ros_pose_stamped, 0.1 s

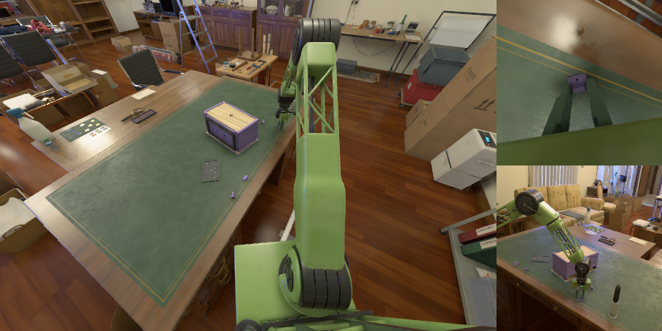R 952 -121 5, 0 0 -100, -100 -3 0, 26. Base. Head -5 50. Camera 17 188 737, 64 -6 -77, -9 -100 0
pose: {position: {x: 0.9517, y: -0.1209, z: 0.0045}, orientation: {x: 0.719, y: -0.695, z: 0.000, w: 0.002}}
gripper: {position: 0.0262}
base: {forward: 0.0000, left: 0.0000, turn_left: 0.000}
head: {pan: -0.088, tilt: 0.874}

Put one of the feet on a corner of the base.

pose: {position: {x: 0.9507, y: -0.1208, z: 0.0035}, orientation: {x: 0.719, y: -0.695, z: 0.000, w: 0.002}}
gripper: {position: 0.0002}
